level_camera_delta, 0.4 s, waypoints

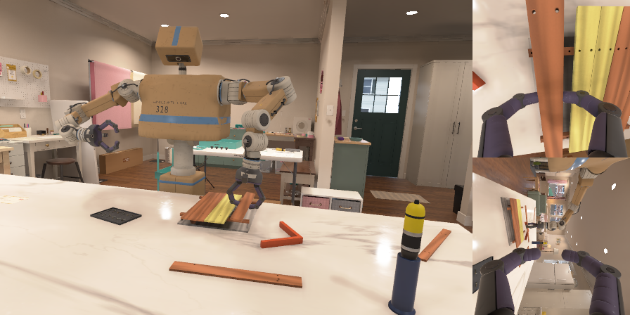R -474 117 1159, 97 0 -23, 0 -100 0, 30, tips 0 -24 130, 0 23 130. L 39 327 950, -12 99 3, -97 -12 20, 29, tips 0 22 129, 0 -23 130. Base. Camera 378, 1 16 99, 100 -4 0

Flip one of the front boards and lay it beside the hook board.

R501500500500500500501t500500500i500501500 L488513539506501522485t500487494i500520491 B500500500
